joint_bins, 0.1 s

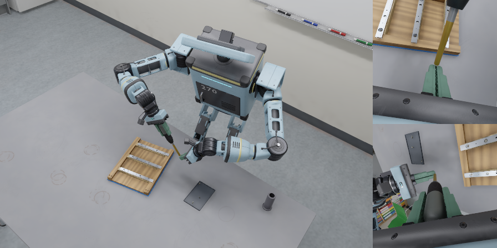R joints 99 46 -68 109 -80 73 58, 480 -108 984, -1 58 -82, 3 -82 -58, 31. L joints 91 32 -80 101 -94 54 -28, 478 -7 859, 0 -64 -77, -100 0 0, 2. Torso joints 415. Base. Camera 1515 462 2212, -65 -29 -70, -47 88 7

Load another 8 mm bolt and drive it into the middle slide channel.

127 128 129 129 127 128 117 0 128 128 128 129 128 128 129 0 128 128 128 128
